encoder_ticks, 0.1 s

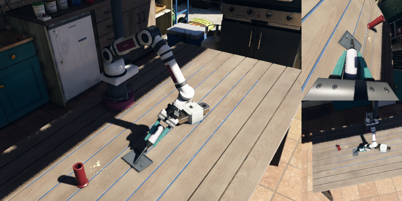R joints 5 55 90 -73 76 -105, 381 -210 63, -27 -69 -67, -82 -20 53, 32. Camera 943 -900 860, -52 65 -56, 80 60 -4
2110,2672,3071,1212,2913,849,32

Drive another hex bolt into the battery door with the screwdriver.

2121,2668,3073,1216,2902,843,0
